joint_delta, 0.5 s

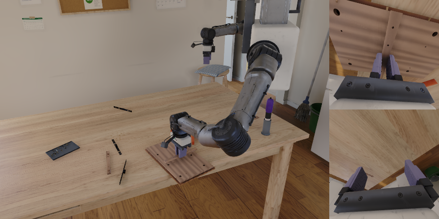R joints 147 88 -148 134 91 -89 45, 328 -400 309, 0 0 -100, 0 -100 0, 94. L joints 28 61 -59 116 55 -79 97, 369 319 52, -1 -1 -100, 73 -69 0, 15. Torso joints 542. Base. Camera 160 1301 763, 25 -87 -43, -97 -25 -4

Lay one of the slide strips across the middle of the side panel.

L491493497484495514493485 B500500500
